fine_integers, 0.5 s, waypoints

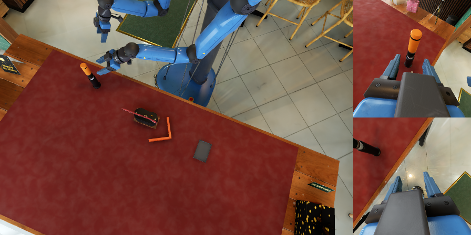R 506 -312 179, 36 -8 -93, -21 -98 0, 60. L 623 -129 195, 73 -42 -54, -50 -87 0, 62. Base. Camera 715 544 1154, -24 -20 -95, -78 62 7
50614,-31185,17873,30282,-3169,5834,5975,62301,-12862,19547,24674,-6556,13568,6164,0,0,0

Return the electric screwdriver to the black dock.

done
